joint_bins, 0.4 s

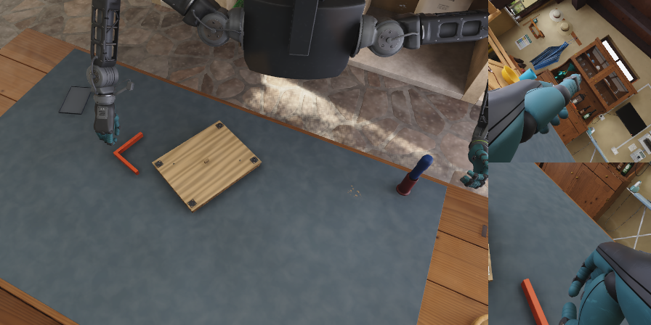R joints 26 129 -82 120 26 9 69, 260 -589 127, 0 1 -100, 100 0 0, 3, tips 17 34 106, 18 60 108, 6 43 74, -10 40 66. L joints 29 105 -91 98 54 78 111, 335 498 234, 34 -94 10, -93 -35 -9, 0, tips 64 -96 80, 23 -80 105, 5 -84 111, -13 -79 106. Torso joints 332. Base. Camera 987 -71 1172, -54 -5 -84, -10 100 0

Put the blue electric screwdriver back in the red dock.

done
